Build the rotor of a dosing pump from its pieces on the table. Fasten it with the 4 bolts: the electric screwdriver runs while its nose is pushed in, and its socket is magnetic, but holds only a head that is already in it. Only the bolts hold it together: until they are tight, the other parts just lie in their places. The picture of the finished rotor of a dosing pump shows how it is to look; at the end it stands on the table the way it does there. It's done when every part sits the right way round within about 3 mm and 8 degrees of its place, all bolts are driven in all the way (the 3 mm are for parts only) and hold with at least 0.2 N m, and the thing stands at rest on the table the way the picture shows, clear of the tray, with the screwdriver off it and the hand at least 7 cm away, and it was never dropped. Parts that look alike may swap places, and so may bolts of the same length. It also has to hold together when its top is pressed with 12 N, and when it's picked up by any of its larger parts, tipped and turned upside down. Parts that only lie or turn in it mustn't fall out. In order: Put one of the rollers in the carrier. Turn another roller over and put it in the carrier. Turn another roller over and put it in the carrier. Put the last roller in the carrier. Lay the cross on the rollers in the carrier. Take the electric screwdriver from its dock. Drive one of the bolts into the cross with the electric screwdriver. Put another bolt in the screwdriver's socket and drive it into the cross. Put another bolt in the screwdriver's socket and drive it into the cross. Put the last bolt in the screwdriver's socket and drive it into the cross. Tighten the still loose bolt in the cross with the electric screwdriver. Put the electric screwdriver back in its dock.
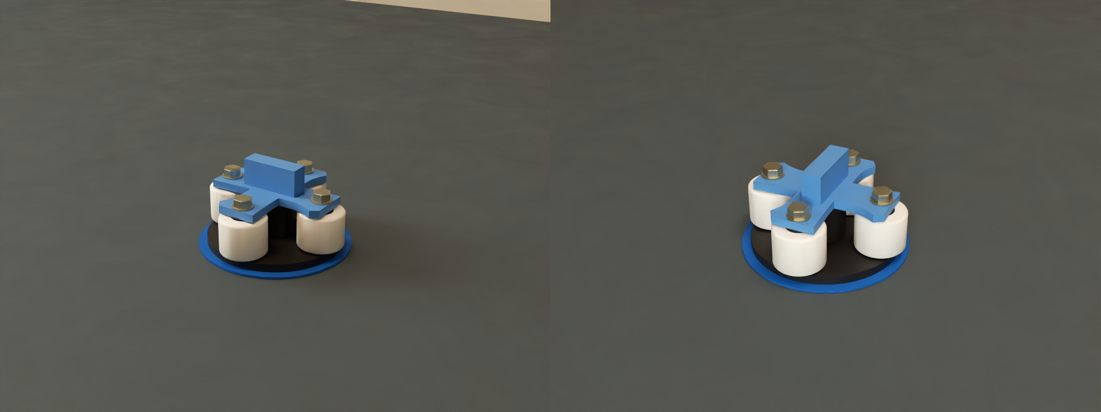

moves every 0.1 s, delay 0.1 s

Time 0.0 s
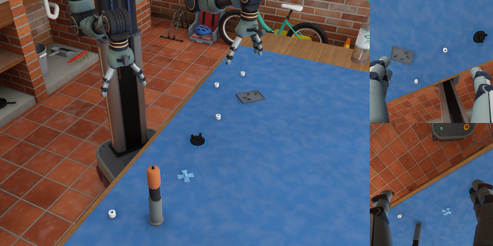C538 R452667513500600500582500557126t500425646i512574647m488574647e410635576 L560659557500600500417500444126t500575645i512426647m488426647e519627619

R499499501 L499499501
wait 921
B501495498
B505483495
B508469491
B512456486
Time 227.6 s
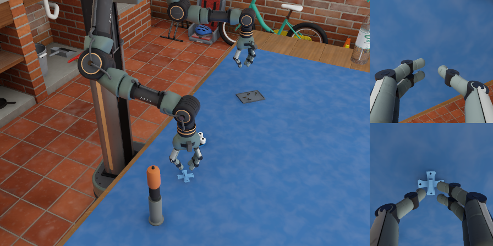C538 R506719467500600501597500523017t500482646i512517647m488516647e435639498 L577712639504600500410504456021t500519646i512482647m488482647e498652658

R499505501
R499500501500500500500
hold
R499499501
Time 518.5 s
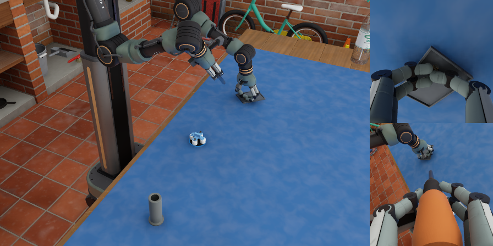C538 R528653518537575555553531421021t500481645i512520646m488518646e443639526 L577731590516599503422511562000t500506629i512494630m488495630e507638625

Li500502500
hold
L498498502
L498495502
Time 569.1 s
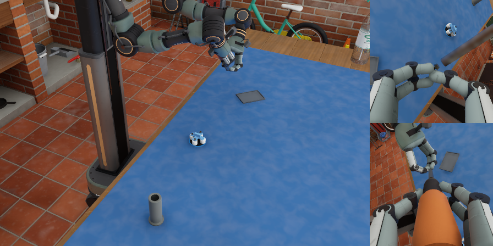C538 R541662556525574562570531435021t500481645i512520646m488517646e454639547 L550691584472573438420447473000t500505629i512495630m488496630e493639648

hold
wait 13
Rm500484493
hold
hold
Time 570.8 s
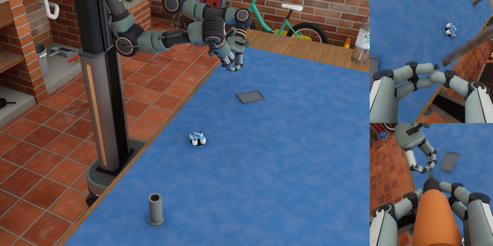C538 R541662556525574562570531435021t500481645i512520646m488517646e454639547 L550690583472573438420447473000t500505629i512495630m488496630e493639648

Ri500479492
hold
hold
hold
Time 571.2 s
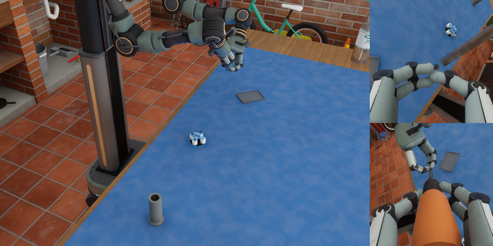C538 R541662556525574562570531435021t500481645i512520646m488517646e454639547 L550690583472573438420447473000t500505629i512495630m488496630e493639648

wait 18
L498499499
L497498498
L497498498
L497498499
L498498499
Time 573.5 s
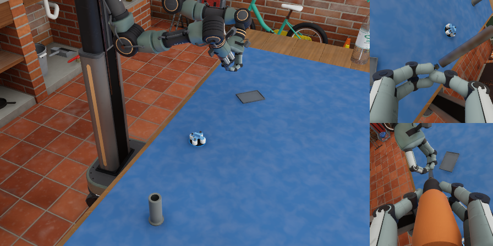C538 R541662556525574562570531435021t500481645i512520646m488517646e454639547 L550690583472573438420447473000t500505629i512495630m488496630e493639647

L498497500
hold
L499498500
L499498500
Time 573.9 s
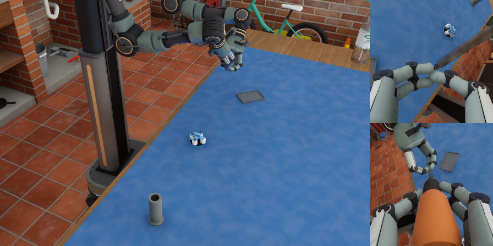C538 R541662556525574562570531435021t500481645i512520646m488517646e454639547 L550690582472573438420447473000t500505629i512495630m488496630e492639647

Ri500479491
L498498500
Li500504497
L498498499
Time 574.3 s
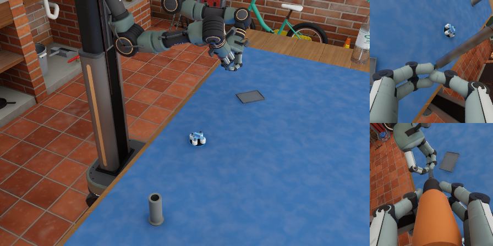C538 R541662556525574562570531435021t500481645i512520646m488517646e454639547 L549689582472573438420447473000t500505629i512495630m488496630e492639647

hold
L499498499
hold
L499498500t500498498i500502498
hold
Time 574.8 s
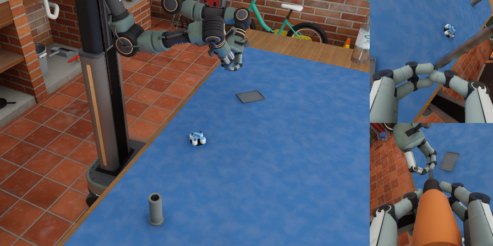C538 R541662556525574562570531435021t500481645i512520646m488517646e454639547 L549689582472573438420447473000t500505629i512495630m488496630e492639647

Li500503499
Lt500498499
hold
hold
hold
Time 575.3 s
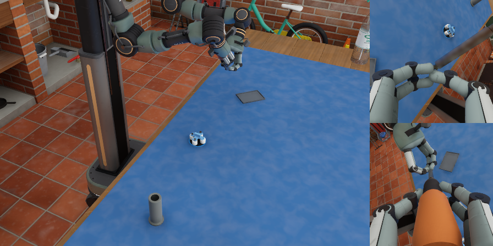C538 R541662556525574562570531435021t500481645i512520646m488517646e454639547 L549689582472573438420447473000t500505629i512495630m488496630e492639647

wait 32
Li500503498
hold
hold
hold
hold
hold
hold
hold
hold
hold
hold
hold
hold
L499500501
L499501501
L498501500
hold
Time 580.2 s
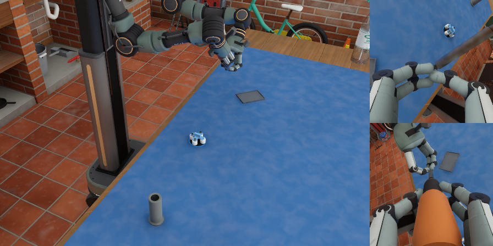C538 R541662556525574562570531435021t500481645i512520646m488517646e454639547 L549690582472573438420447473000t500505629i512495630m488496630e492639647

hold
L499498500
hold
L499498499
hold
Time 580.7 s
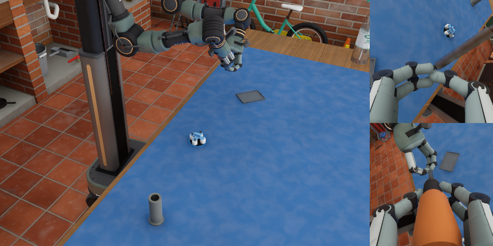C538 R541662556525574562570531435021t500481645i512520646m488517646e454639547 L549689582472573438420447473000t500505629i512495630m488496630e492639647

L499498500
L499498500
hold
hold
hold
hold
hold
hold
hold
hold
hold
hold
hold
hold
hold
hold
hold
Rt500523490
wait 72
L498499500t500499499
Lt500499500i500501500m500501500
Lt500501500i500499500m500499500
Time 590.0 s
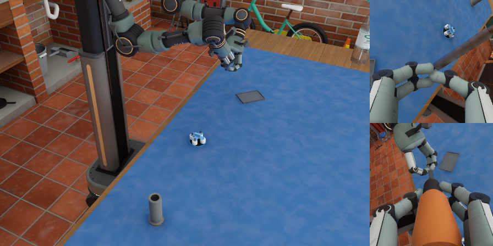C538 R541662556525574562570531435021t500481645i512520646m488517646e454639547 L549689581472573438420447473000t500505629i512495630m488496630e492639646

L499499500t500502500i500498500m500498500
Lt500504500i500496500m500496500
Lt500505500i500495500m500495500
Lt500509501i500492500m500493500
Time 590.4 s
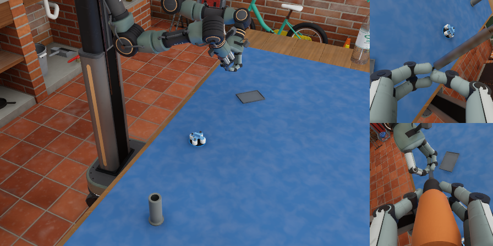C538 R541662556525574562570531435021t500481645i512520646m488517646e454639547 L549689581472573438420447473000t500508629i512492631m488493630e492639646

Lt500509500
Lt500504500i500497500
Lm500498501
R499497499
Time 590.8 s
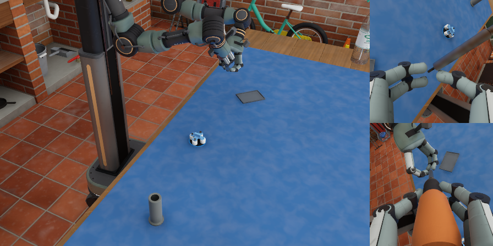C538 R541662556525574562570531435021t500481645i512520646m488517646e454639547 L549689581472573438420447473012t500516629i512486631m488488630e492639646

R497493495 Lt500499500
R495490489499500501500
R490493478494500502500
R485499468488500504500
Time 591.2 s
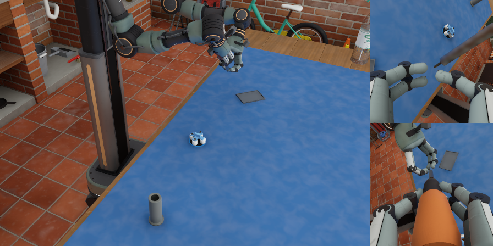C538 R540660553524575561570531435021t500481645i512520646m488517646e454639544 L549689581472573438420447473011t500515629i512486631m488487631e492639646

R480510462483501506500
R479519461480501508500
R480524462478500508500
R482525463477500508500
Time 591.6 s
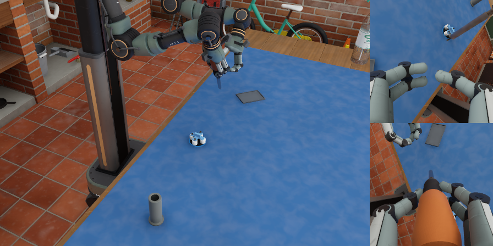C538 R532666537517590541567520428021t500481645i512520646m488517646e452640539 L549689581472573438420447473011t500515629i512486631m488487631e492639646

R481526463478501509500
R481527463478501509500
R483527465479500507500
R485526470482500506500
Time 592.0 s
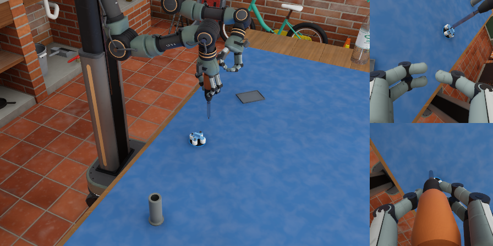C538 R525678520505599510565504424021t500480645i512520646m488517646e449640540 L549689581472573438420447473011t500515629i512486631m488487631e492639646

R490523482489500504500
R496518493495500502500
R499509499
R499502501
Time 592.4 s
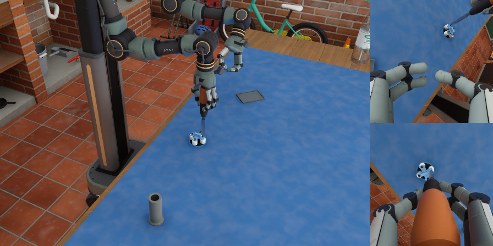C538 R522687513500600497564498424021t500480645i512520646m488517646e447641542 L549689581473573438420447473011t500515629i512486631m488487631e492639646

hold
hold
hold
hold
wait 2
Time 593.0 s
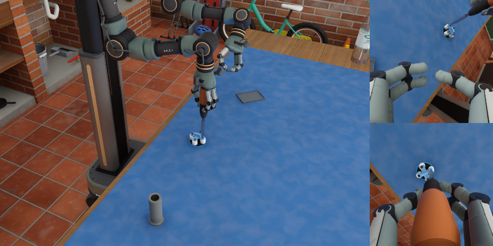C538 R521687513501600497564497424021t500480645i512520646m488517646e447641542 L549689581472573438420447473011t500515629i512486631m488487631e492639646

hold
hold
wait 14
Rm500485494
hold
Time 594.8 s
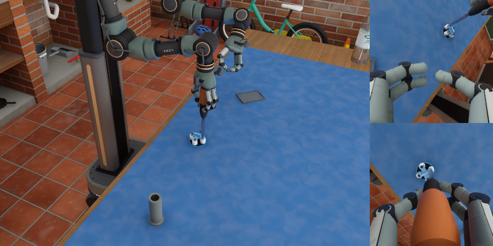C538 R521687513501600497564497424021t500480645i512520646m488517646e447641542 L549689581472573438420447473011t500515629i512486631m488487631e492639646

hold
hold
Rt500524489
hold
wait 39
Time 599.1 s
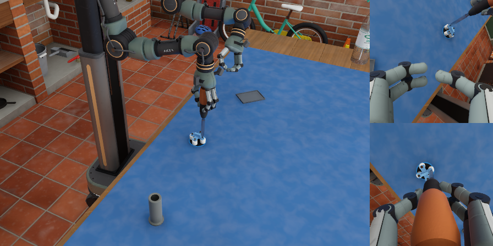C538 R521687513501600497564497424021t500480645i512520646m488517646e447641542 L549689581472573438420447473011t500515629i512486631m488487631e492639646

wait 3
R500496501
R500495501501499499500
hold
R499497500
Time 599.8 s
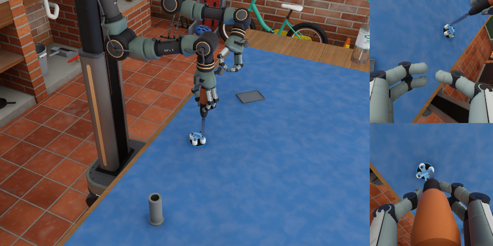C538 R522687513501600497565497424021t500480645i512520646m488517646e447641542 L549689581472573438420447473011t500515629i512486631m488487631e492639646

hold
hold
hold
hold
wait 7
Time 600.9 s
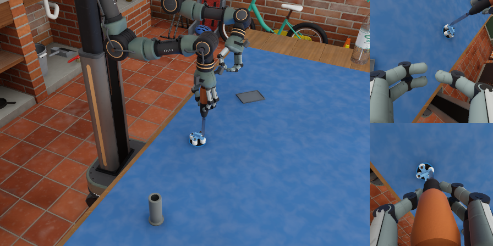C538 R522686513501600498565498424021t500480645i512520646m488517646e447641541 L549689581472573438420447473011t500515629i512486631m488487631e492639646

hold
hold
hold
hold
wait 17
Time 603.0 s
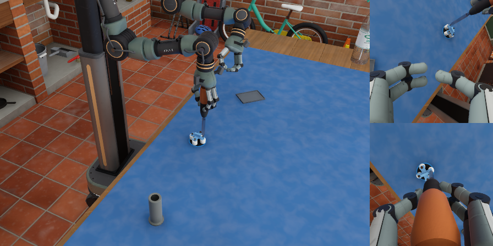C538 R522686513501600498565498424021t500480645i512520646m488517646e447641541 L549689581472573438420447473011t500515629i512486631m488487631e492639646

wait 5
R500499501m500485495
hold
hold
R499499501m500485494
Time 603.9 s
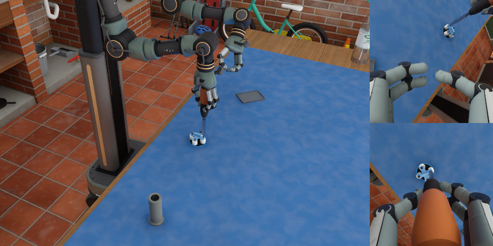C538 R522687513501600498565498424021t500481645i512520646m488517646e447641541 L549689581472573438420447473011t500515629i512486631m488487631e492639646

hold
R498499501
hold
hold
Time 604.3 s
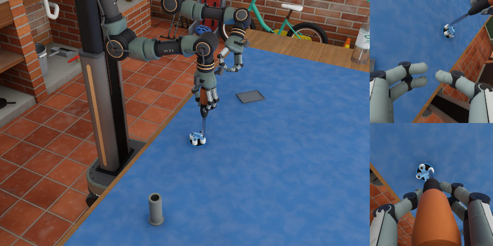C538 R522687513501600498565498424021t500481645i512520646m488517646e447641541 L549689581472573438420447473011t500515629i512486631m488487631e492639646

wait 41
R499497500
hold
R499498499
R499499500
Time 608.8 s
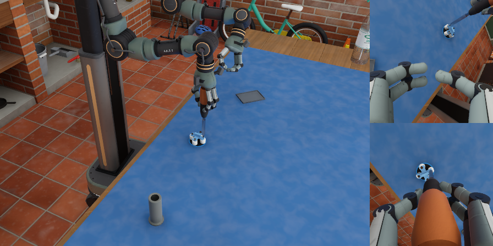C538 R522687513501600498565498424021t500481645i512520646m488517646e447641541 L549689581472573438420447473011t500515629i512486631m488487631e492639646

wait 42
R499498501
hold
R499499501
R499500501
hold
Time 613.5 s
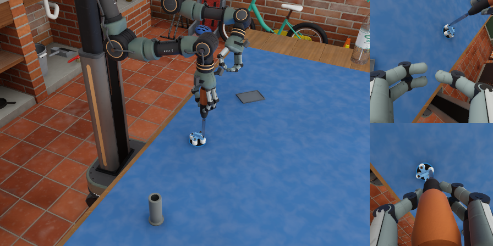C538 R522687513501600498565498424021t500481645i512520646m488517646e447641541 L549689581472573438420447473011t500515629i512486631m488487631e492639646

R499499500
R499500500
hold
R499500501
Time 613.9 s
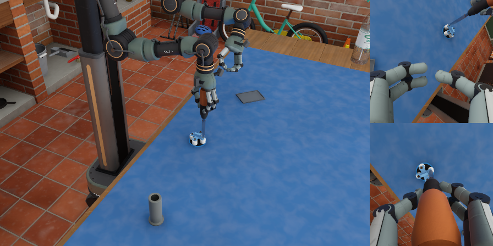C538 R522688512501600498565498424021t500481645i512520646m488517646e447641541 L549689581472573438420447473011t500515629i512486631m488487631e492639646

hold
R499500501
hold
R499500500m500484494
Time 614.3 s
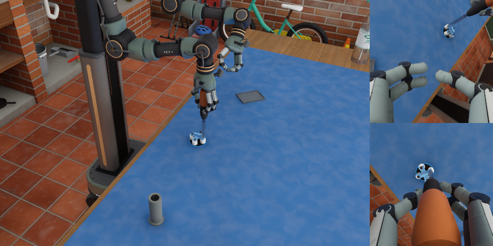C538 R522689512501600498565498424021t500481645i512520646m488517646e447641541 L549689581472573438420447473011t500515629i512486631m488487631e492639646

hold
R499499500
R500499501
R500500501
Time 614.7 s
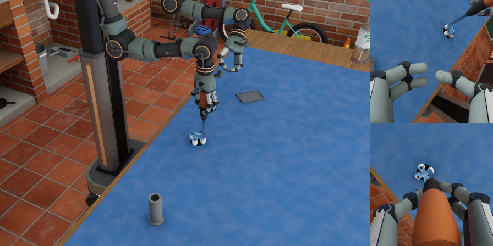C538 R522689512501600498565498424021t500481645i512520646m488517646e447641541 L549689581472573438420447473011t500515629i512486631m488487631e492639646

R499500501
R499498501
hold
hold
R499498500
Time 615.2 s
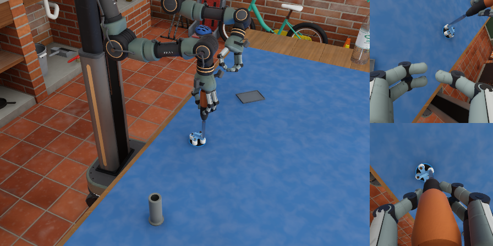C538 R522689512501600498565498424021t500481645i512520646m488517646e447641541 L549689581472573438420447473011t500515629i512486631m488487631e492639646

hold
hold
hold
hold
Ri500479492
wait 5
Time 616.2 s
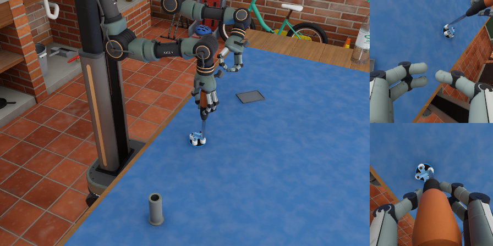C538 R522689512501600498565498424021t500481645i512520646m488517646e447641541 L549689581472573438420447473011t500515629i512486631m488487631e492639646

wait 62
R499499501
R499502501
R498503501
R498504501
R499505501
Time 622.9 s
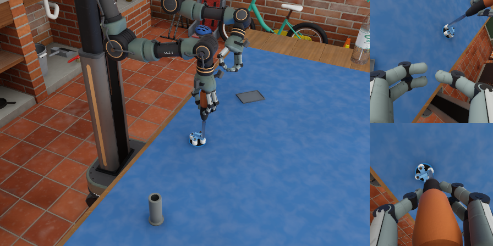C538 R522690512502600498565497424021t500481645i512520646m488517646e447641541 L549689581472573438420447473011t500515629i512486631m488487631e492639646

hold
hold
R498503501t500523490
hold
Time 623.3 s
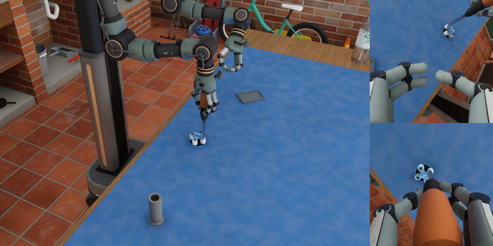C538 R522690512502600498565497424021t500481645i512520646m488517646e447641541 L549689581473573438420447473011t500515629i512486631m488487631e492639646

hold
hold
hold
hold
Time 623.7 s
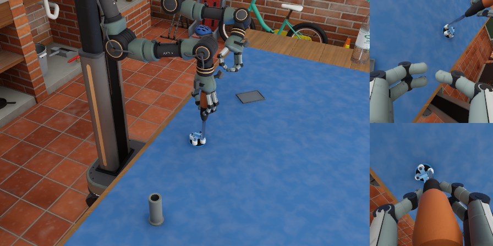C538 R522690512502600498565497424021t500481645i512520646m488517646e447641541 L549689581473573438420447473011t500515629i512486631m488487631e492639646

hold
R498502501
R497500501
R497498501
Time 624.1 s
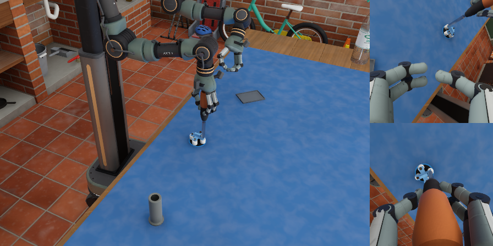C538 R522691512502600498565497424021t500481645i512520646m488517646e447641541 L549689581473573438420447473011t500515629i512486631m488487631e492639646

hold
hold
hold
hold
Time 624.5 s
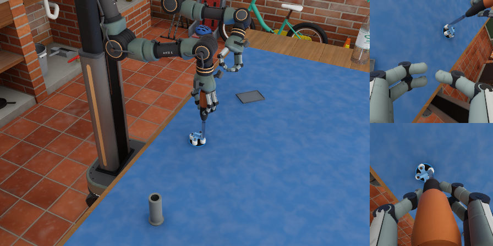C538 R522690513502600498565497424021t500481645i512520646m488517646e446641541 L549689581472573438420447473011t500515629i512486631m488487631e492639646

hold
hold
hold
hold
hold
hold
hold
hold
hold
hold
hold
hold
hold
hold
hold
hold
hold
hold
hold
Rm500484493
hold
hold
Rm500484494
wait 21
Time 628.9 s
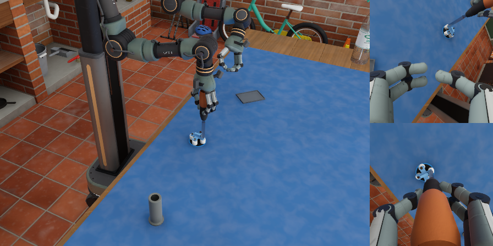C538 R522690513501600498565497424021t500481645i512520646m488517646e446641541 L549689581472573438420447473011t500515629i512486631m488487631e492639646

hold
Ri500478491
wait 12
R500500500
R500501500t500512495i500489496m500492497
Rt500499500i500499500m500499500
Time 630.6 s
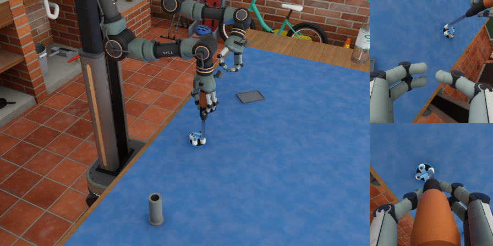C538 R522690513501600498565497424021t500481645i512520646m488517646e446641541 L549689581472573438420447473011t500515629i512486631m488487631e492639646

Rt500498500i500501500m500501500
Rt500498500i500503500m500503500
Rt500497500i500504500m500504500
Rt500495500i500506500m500508500
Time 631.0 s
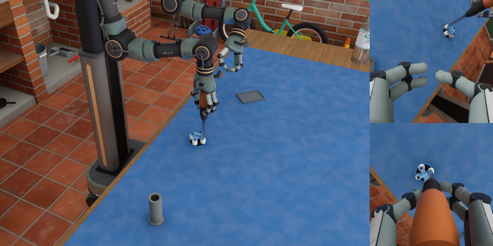C538 R522690513501600498565497424025t500478645i512522646m488519646e447641541 L549689581472573438420447473011t500515629i512486631m488487631e492639646

Rt500495500m500507500
Ri500502500
hold
hold
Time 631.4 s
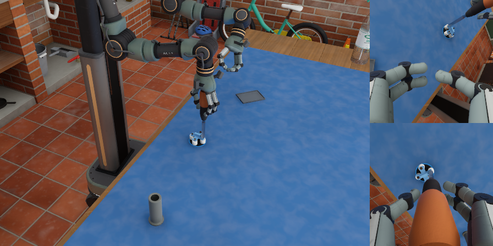C538 R522690513501600498565498424037t500472645i512527646m488526646e447641541 L549689581472573438420447473011t500515629i512486631m488487631e492639646

R499500501t500499500i500501500m500502500
R498501501500500499500
R498501502
R499501501
hold
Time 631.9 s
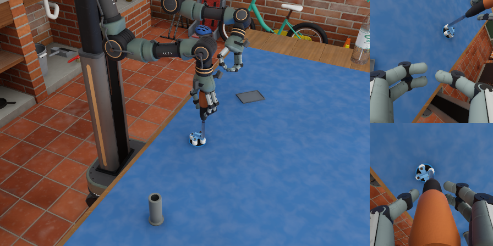C538 R521691513502600498565497424039t500471645i512528646m488528646e446641542 L549689581473573438420447473011t500515629i512486631m488487631e492639646

hold
Rt500504500i500497500m500497500
Ri500496500m500496500
Rt500504500i500496500
Rt500504500i500496500m500496500
